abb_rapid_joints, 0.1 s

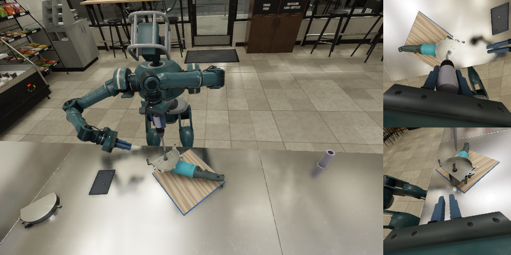R joints 62 63 -65 107 -55 65 -65, 418 -150 922, -7 80 -59, 100 10 0, 12. L joints 116 18 -88 80 -67 103 34, 459 46 1098, 1 -1 -100, -53 -85 0, 38. Torso joints 322. Base. Camera 1075 204 1618, -75 -2 -67, 2 100 -6
T_ROB_R: MoveAbsJ [62.1,62.9,-64.8,106.5,-54.7,64.5,-65.0], vmax, fine, tool0;
T_ROB_R: g_MoveTo 12.0;
T_ROB_L: MoveAbsJ [116.2,17.6,-88.3,80.2,-67.0,102.8,33.6], vmax, fine, tool0;
T_ROB_L: g_MoveTo 37.7;
Set_torso [321.6];
Set_base [0.0,0.0,0.0];

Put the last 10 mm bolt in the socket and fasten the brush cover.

T_ROB_R: MoveAbsJ [62.1,62.9,-64.8,106.6,-54.7,64.5,-64.9], vmax, fine, tool0;
T_ROB_L: MoveAbsJ [114.9,24.2,-89.2,81.2,-69.2,103.8,27.7], vmax, fine, tool0;
T_ROB_L: g_MoveTo 0.1;
Set_base [0.0,0.2,0.0];
